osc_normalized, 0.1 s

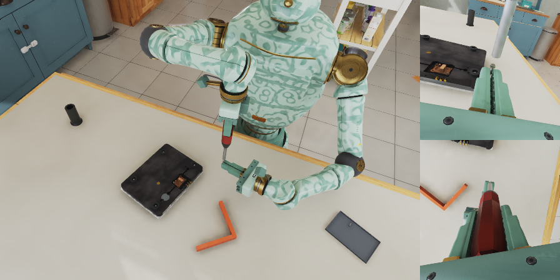R 483 -41 1057, 0 0 -100, -98 -18 0, 30. L 486 -31 873, -21 -97 -11, -98 21 0, 2. Base. Camera 1017 98 1671, -59 -21 -78, -39 92 4

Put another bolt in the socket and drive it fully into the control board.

[-0.001, 0.000, -0.026, 0.000, 0.000, 0.000, 0.64, 0.000, 0.000, 0.000, 0.000, 0.000, 0.000, 0.90, 0.000, 0.000, 0.000]
